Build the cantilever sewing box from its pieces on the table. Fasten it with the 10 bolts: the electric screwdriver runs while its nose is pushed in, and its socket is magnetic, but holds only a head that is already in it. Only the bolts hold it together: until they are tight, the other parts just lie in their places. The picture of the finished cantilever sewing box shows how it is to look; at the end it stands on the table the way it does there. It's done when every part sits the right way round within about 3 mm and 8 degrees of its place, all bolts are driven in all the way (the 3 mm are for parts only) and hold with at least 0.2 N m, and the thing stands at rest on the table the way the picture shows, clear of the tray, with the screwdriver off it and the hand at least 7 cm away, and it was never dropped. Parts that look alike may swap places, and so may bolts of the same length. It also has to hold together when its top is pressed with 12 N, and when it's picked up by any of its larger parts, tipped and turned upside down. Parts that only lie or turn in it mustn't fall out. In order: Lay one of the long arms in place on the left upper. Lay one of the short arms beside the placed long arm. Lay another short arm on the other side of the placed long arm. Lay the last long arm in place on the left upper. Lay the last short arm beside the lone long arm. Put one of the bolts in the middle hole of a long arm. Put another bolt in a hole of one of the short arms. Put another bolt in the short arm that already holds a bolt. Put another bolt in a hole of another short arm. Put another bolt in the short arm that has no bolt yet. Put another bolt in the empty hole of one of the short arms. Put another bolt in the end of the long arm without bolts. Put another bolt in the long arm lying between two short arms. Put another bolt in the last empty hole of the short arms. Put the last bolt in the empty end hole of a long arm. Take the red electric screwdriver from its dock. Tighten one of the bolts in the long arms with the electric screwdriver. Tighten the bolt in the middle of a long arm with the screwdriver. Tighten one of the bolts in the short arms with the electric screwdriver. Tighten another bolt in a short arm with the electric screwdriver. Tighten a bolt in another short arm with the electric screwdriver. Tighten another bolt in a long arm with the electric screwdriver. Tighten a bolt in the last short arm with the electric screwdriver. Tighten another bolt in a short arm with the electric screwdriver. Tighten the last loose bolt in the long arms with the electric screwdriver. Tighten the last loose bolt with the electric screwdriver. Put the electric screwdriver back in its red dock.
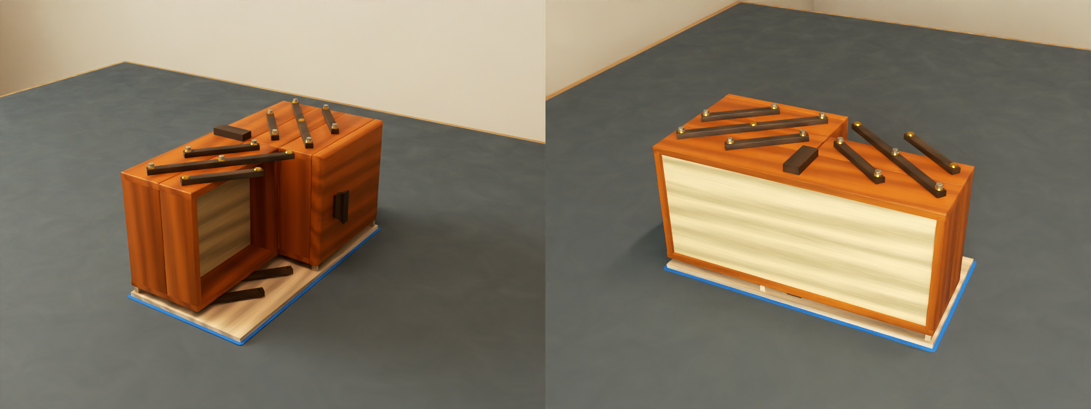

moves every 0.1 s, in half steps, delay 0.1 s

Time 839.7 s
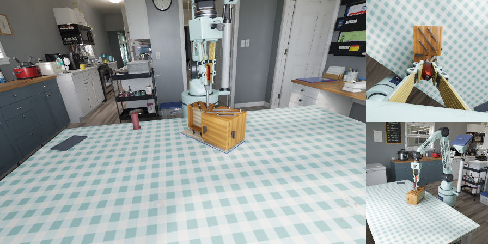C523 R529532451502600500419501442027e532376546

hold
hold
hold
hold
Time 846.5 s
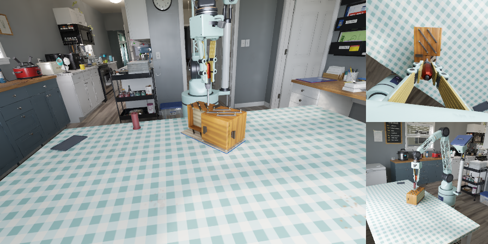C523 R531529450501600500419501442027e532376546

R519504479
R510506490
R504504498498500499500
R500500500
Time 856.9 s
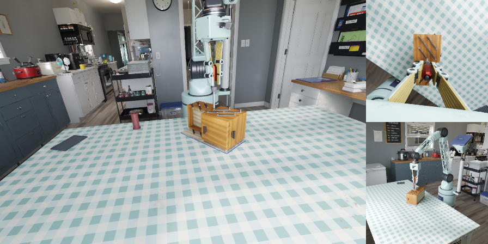C523 R536532444502600500419501442027e533377539

hold
hold
hold
hold
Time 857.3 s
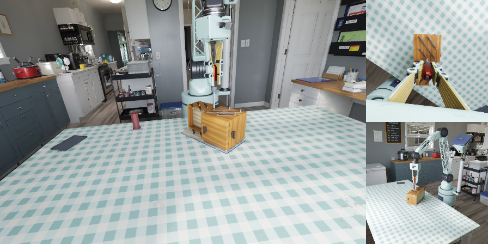C523 R536532444502600500419501442027e533377539

hold
hold
hold
hold
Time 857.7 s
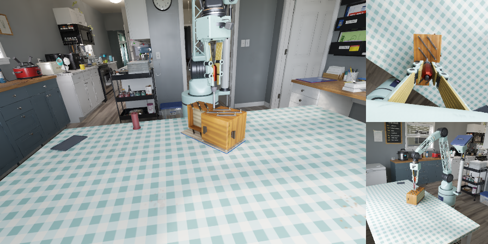C523 R536532444502600500419501442027e533377539

hold
hold
hold
R500506500
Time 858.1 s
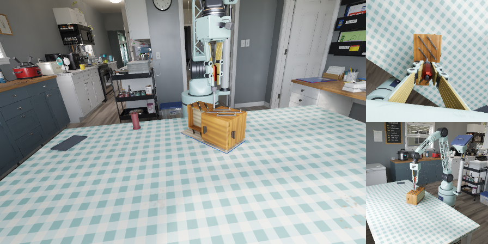C523 R536532444502600500419501442027e533377539

R500508500
hold
hold
hold
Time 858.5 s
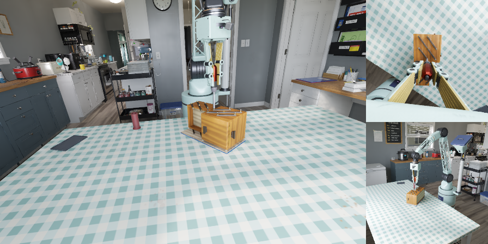C523 R536533444501600500419501442027e533377539

hold
hold
hold
hold
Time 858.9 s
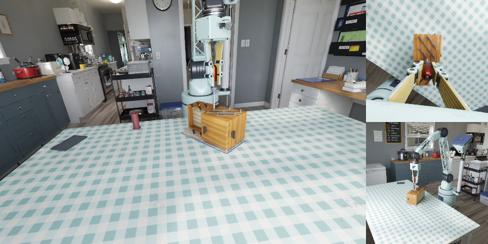C523 R536533444501600500419501442027e533377539

hold
hold
hold
R500508500
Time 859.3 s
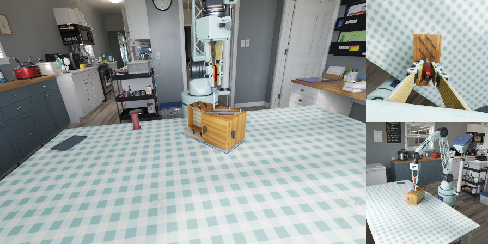C523 R536533444501600500419501442027e533377539

hold
hold
hold
hold
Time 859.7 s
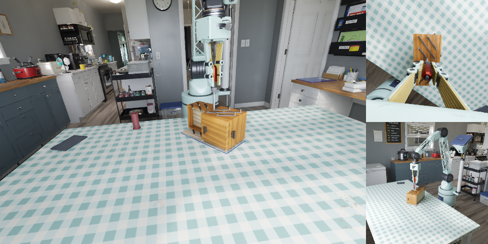C523 R536533444501600500419501442027e533377539

R497506500
hold
hold
R500508500
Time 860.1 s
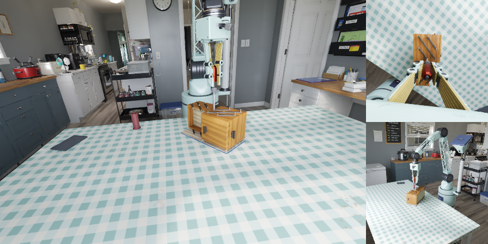C523 R535533444502600500419502442027e533377539

hold
hold
hold
hold
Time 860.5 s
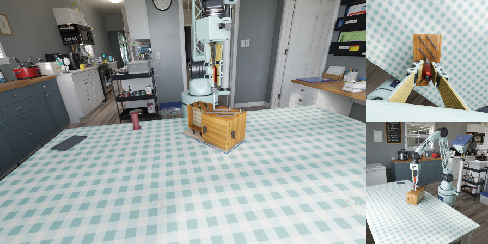C523 R536533444502600500419501442027e533377539

hold
hold
hold
hold
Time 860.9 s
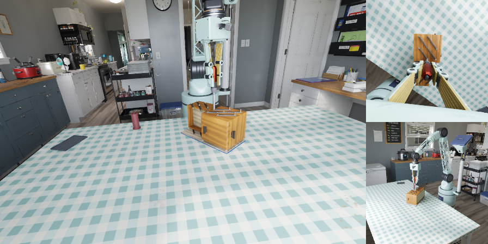C523 R536533444502600500419502442027e533377539

hold
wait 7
R500508500
hold
hold
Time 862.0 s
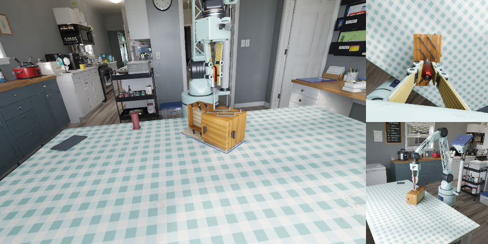C523 R536533444502600500419501442027e533377538

R497506500
hold
hold
hold
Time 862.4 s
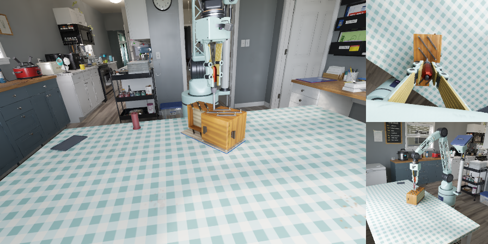C523 R535533444502600500419502442027e533377538

hold
hold
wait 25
R500504500
R500500500
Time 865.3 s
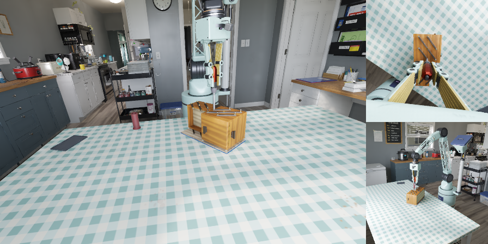C523 R535533444502600500419502442027e533377538

R500494500
R497486500
R490480498
R480476491
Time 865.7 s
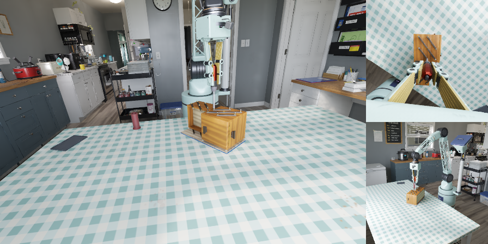C523 R535530444501600500419501442027e533377540

R467484481
R456494476500500503500
R462504481
R478508489
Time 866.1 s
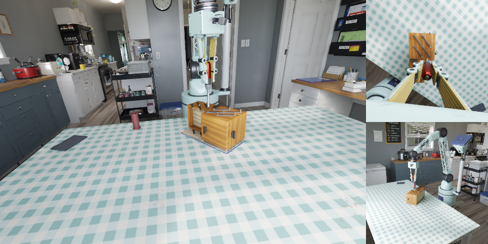C523 R526529439502600501419502442027e531378537

R491506496
hold
hold
hold
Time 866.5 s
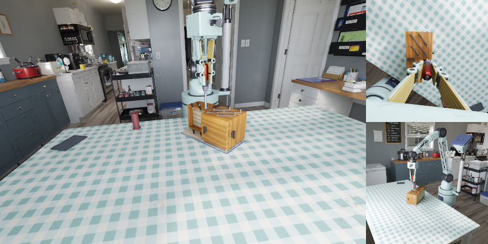C523 R526530439500600500419500442027e531378536

hold
R500498500
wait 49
R501498498
R505498493
R508498489
R511500488
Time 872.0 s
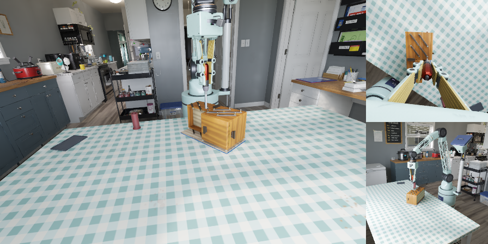C523 R526530438500600500419500442027e531378535

R509500491
R503500495498500499500
R500498500
hold
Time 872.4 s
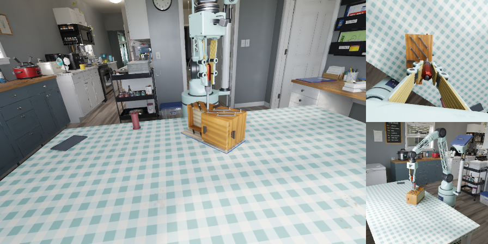C523 R528530436500600500419500442027e531378535

R500498500
hold
hold
hold
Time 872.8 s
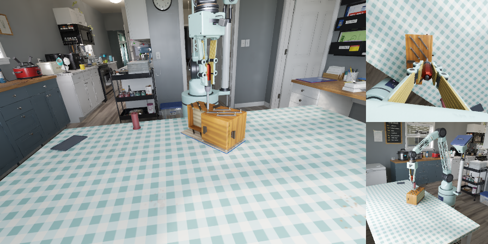C523 R528530436501600500419500442027e531378535

hold
hold
hold
R499498502
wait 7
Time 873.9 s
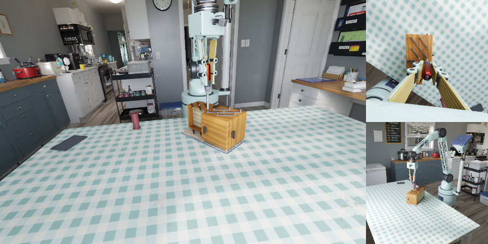C523 R527530436501600500419500442027e531378535

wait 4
R500502500
R500506500
R500508500
R500506500
hold
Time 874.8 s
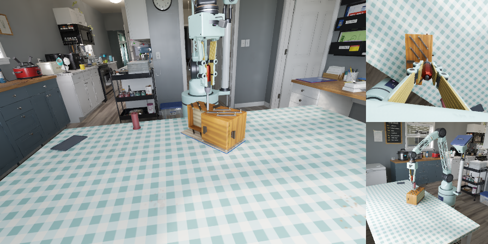C523 R527531436501600499419500442027e531378534

R502506501
R502506501
R500506500
R500506500
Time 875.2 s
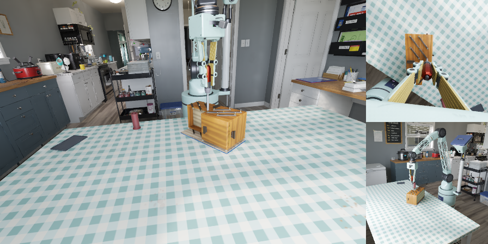C523 R528532436500600500419500442027e531379533

R500506500
R500508500
hold
hold
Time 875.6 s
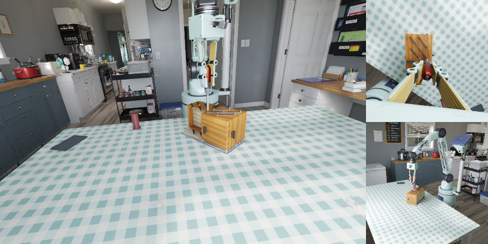C523 R528532436501600500419500442027e531379533

R500506500
hold
hold
hold
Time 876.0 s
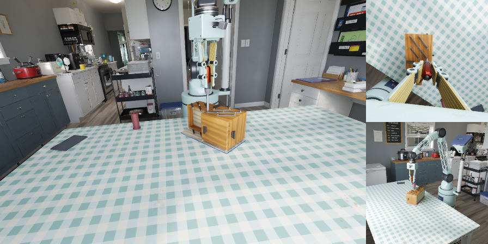C523 R528532436501600500419500442027e531379533

hold
hold
hold
hold
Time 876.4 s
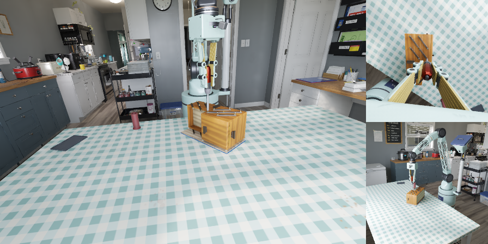C523 R528532436501600500419500442027e531379533

hold
R498506499
hold
hold
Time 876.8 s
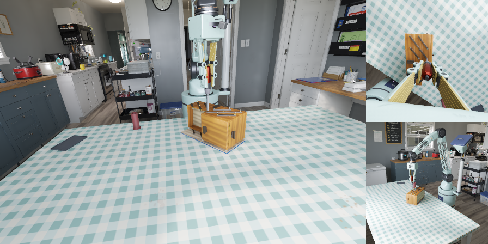C523 R527532436501600500419501442027e531379533

R500506500
hold
hold
hold
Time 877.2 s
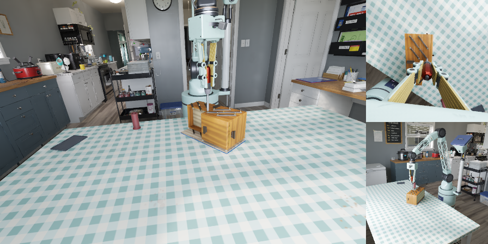C523 R527532436501600500419501442027e531379533

R500506500
hold
hold
hold
